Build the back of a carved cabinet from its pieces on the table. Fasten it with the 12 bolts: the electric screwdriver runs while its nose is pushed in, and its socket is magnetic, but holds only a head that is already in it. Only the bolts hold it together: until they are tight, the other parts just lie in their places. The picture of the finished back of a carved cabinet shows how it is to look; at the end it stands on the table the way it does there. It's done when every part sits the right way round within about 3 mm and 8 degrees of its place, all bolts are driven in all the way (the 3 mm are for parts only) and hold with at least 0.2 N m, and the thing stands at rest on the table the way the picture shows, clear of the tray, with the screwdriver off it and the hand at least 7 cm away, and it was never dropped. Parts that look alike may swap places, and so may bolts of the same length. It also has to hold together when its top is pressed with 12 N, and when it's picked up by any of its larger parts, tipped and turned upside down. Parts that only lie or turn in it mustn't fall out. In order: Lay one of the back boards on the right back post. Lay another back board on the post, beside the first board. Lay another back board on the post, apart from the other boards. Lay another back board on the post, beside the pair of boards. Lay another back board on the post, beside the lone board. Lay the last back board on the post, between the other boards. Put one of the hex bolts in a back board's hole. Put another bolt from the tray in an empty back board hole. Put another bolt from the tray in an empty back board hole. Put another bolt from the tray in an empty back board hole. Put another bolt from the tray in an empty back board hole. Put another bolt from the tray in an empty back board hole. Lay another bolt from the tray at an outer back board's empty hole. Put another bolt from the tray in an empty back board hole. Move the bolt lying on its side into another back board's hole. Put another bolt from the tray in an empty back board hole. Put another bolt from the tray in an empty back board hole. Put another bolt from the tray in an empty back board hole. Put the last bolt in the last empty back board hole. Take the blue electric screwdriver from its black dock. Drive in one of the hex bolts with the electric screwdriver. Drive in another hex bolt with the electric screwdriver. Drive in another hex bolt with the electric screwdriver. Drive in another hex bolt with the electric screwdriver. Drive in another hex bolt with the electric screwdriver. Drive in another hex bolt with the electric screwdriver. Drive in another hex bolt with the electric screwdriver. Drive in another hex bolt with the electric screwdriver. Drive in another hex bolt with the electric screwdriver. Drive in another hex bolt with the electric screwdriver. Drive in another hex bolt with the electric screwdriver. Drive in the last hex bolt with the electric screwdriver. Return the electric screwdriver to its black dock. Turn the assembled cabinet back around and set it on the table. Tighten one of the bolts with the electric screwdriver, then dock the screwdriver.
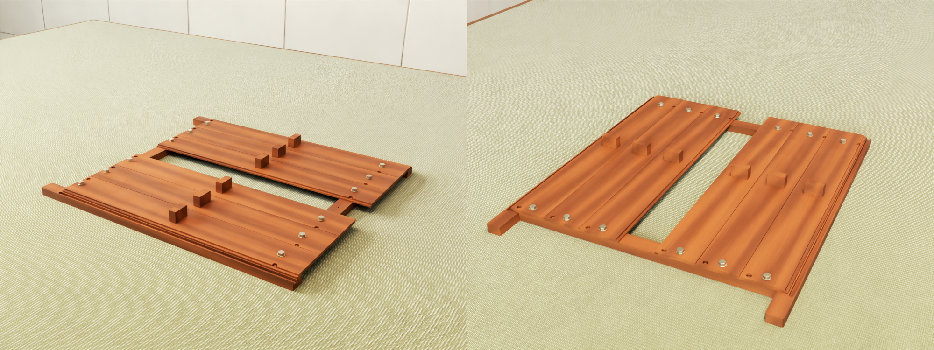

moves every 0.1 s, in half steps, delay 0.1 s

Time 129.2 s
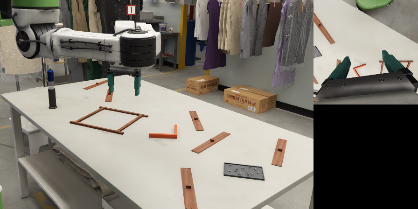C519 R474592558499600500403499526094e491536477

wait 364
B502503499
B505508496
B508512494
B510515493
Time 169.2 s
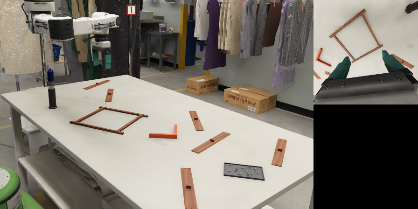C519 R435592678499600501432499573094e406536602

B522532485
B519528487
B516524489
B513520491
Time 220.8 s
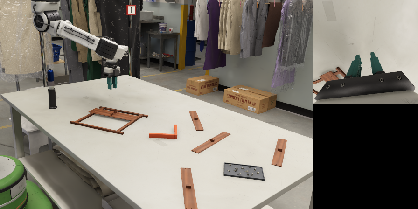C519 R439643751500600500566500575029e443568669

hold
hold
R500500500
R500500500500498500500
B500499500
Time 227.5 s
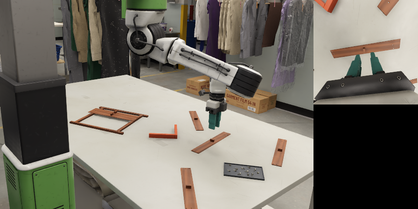C519 R572643601500600500563500577029e578568520

R497520496500500500497
R498532495500502500500
R498540495
R496544495
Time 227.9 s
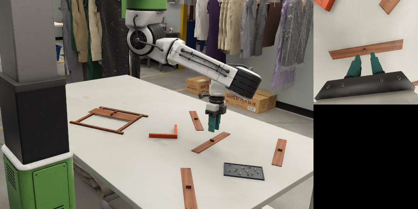C519 R572647601500600500564500577029e577570520

R497540496501502498500
R499530497501502498497
R498518499
R498510499500500500496
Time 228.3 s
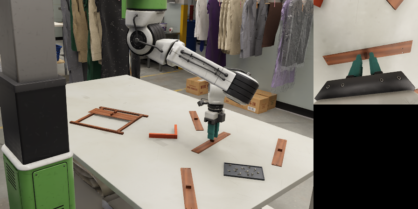C519 R571656600500600500565500576023e575574520

R500508500
R500508500
R498508499
R498508499
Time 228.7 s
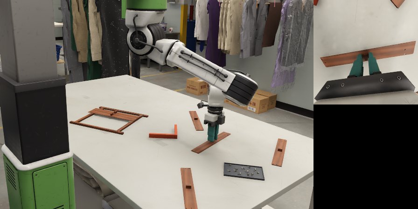C519 R571658600500600500565500576019e575575521

R500506500
hold
R500500500
hold
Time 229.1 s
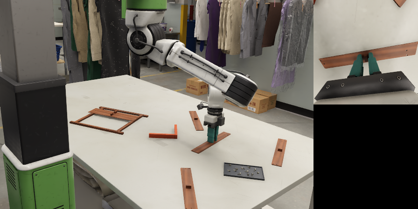C519 R571659600500600500565500576019e575576521

R500500500
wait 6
R500500500500500500497
R500500500500500500497
hold
hold
R498498499500500500497
Re496506495
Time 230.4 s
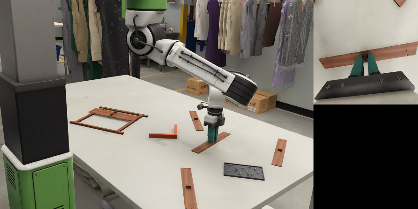C519 R571659600500600500565500576016e575576521

R500500500500500500497
hold
R500500500500500500497
hold
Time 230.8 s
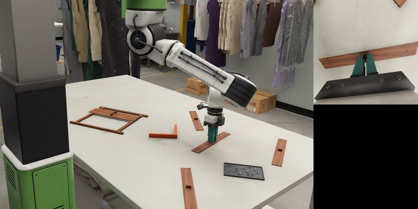C519 R571659600500600500565500576007e574577521

R500498500500500500497
hold
hold
hold
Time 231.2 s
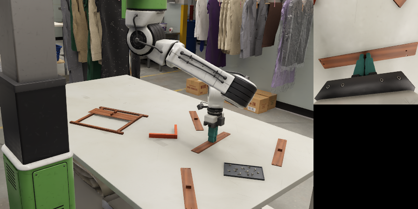C519 R571659600500600500565500576006e574576521

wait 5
R500498500
R498492499
R497480501500498500500
R495468502
R481460506500492500500
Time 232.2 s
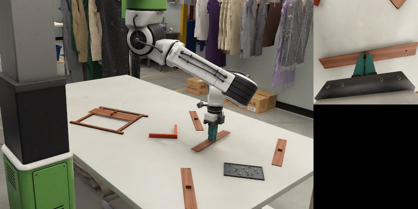C519 R571656600500600500564500577006e575575520

R462456512500486500500
R439458518500478500500
R418464523500470500500e514494534
R407470526500464500500
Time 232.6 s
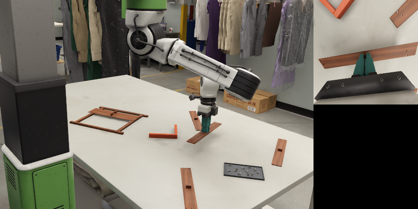C519 R561647603500600500554500584006e577571523

R401476530499462502500
R398482531499462502500e512510576
R398488531500462500500
R399492529500462500500
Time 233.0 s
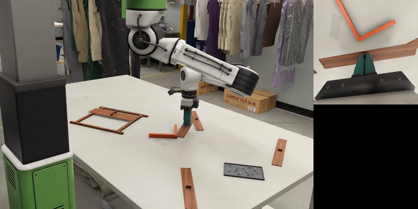C519 R539643609500600500528500596006e580572536

R398492531500460500500e496522599
R397492530499460502500
R396494531499460502500
R396498531500460500500e468524614
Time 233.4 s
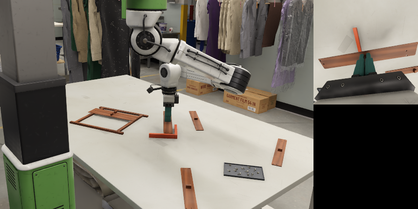C519 R514641617500600500494500600006e578577564

R397500530502460501500
R395500529502462501500
R395498529500462500500
R397498530500460500500e432516609
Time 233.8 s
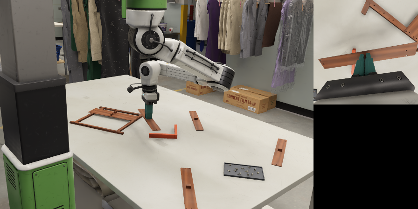C519 R491641623500600500465500594006e567581590

R399500529500462500500
R399502529502462501500
R398502531501462503500
R398506531499460502500e412504578
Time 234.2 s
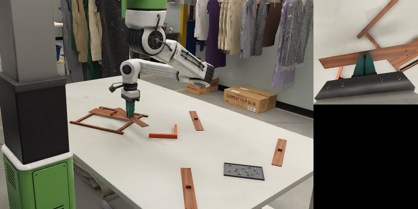C519 R469642629500600500440500580006e550583610

R397508530500460500500
R397512530502462501500
R401516530502462501500e405498552
R408520529502464501500
